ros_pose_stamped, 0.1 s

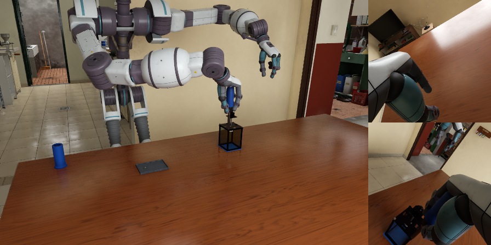R 674 301 205, -9 14 -99, -35 92 16, 17, tips 21 38 153, 33 75 154, 10 74 154. L 476 648 294, 0 0 -100, -98 -18 0, 19, tips 21 -31 153, 23 -85 155, 8 -54 93. Base. Camera 1620 -302 522, -87 36 -33, 39 92 0
right_pose: {position: {x: 0.6744, y: 0.3009, z: 0.2049}, orientation: {x: 0.181, y: -0.980, z: -0.077, w: 0.029}}
right_gripper: {position: 0.0166}
right_thumb: {thumb_x: 0.0212, thumb_y: 0.0375, thumb_z: 0.1526}
right_index: {index_x: 0.0333, index_y: 0.0753, index_z: 0.1543}
right_middle: {middle_x: 0.0096, middle_y: 0.0737, middle_z: 0.1544}
left_pose: {position: {x: 0.4764, y: 0.6478, z: 0.2943}, orientation: {x: -0.769, y: 0.639, z: -0.001, w: 0.002}}
left_gripper: {position: 0.0186}
left_thumb: {thumb_x: 0.0214, thumb_y: -0.0307, thumb_z: 0.1531}
left_index: {index_x: 0.0227, index_y: -0.0850, index_z: 0.1551}
left_middle: {middle_x: 0.0083, middle_y: -0.0544, middle_z: 0.0928}
base: {forward: 0.0000, left: 0.0000, turn_left: 0.000}

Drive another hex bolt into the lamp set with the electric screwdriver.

right_pose: {position: {x: 0.6747, y: 0.3004, z: 0.2024}, orientation: {x: 0.181, y: -0.980, z: -0.077, w: 0.029}}
right_gripper: {position: 0.0018}
right_thumb: {thumb_x: 0.0241, thumb_y: 0.0581, thumb_z: 0.1463}
right_index: {index_x: 0.0310, index_y: 0.0603, index_z: 0.1481}
right_middle: {middle_x: 0.0089, middle_y: 0.0666, middle_z: 0.1506}
left_pose: {position: {x: 0.4761, y: 0.6479, z: 0.2943}, orientation: {x: -0.769, y: 0.639, z: -0.001, w: 0.002}}
left_gripper: {position: 0.0182}
left_thumb: {thumb_x: 0.0215, thumb_y: -0.0304, thumb_z: 0.1532}
left_index: {index_x: 0.0227, index_y: -0.0848, index_z: 0.1550}
left_middle: {middle_x: 0.0080, middle_y: -0.0545, middle_z: 0.0922}
base: {forward: 0.0000, left: 0.0001, turn_left: 0.000}
